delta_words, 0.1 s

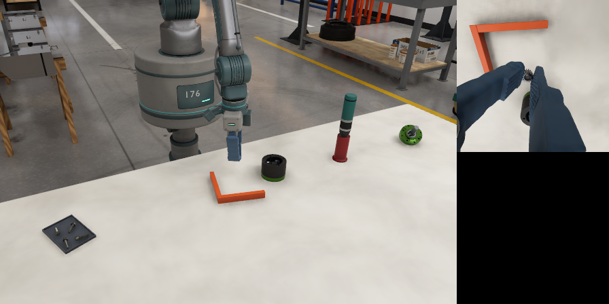R 24 549 932, 4 100 -1, 14 0 99, 14. Base. Camera 635, 0 50 87, 100 -1 0

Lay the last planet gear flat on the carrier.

R right 36 away 7 tipnear 1 ccw 10 close 5
